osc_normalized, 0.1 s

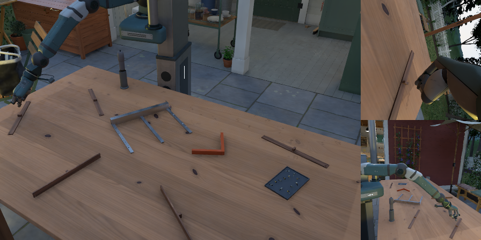R 415 694 68, 46 7 -88, -7 100 4, 0, tips 21 44 81, 18 47 124, 6 44 75. Base. Camera -791 1693 880, 30 -78 -55, -93 -36 -1

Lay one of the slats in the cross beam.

[0.031, -0.025, -0.004, 0.020, 0.072, -0.070, 1.00, 0.000, 0.000, 0.000, 0.000, 0.000, 0.000, 0.000, 0.000, 0.000, 0.000, 0.000, 0.000]
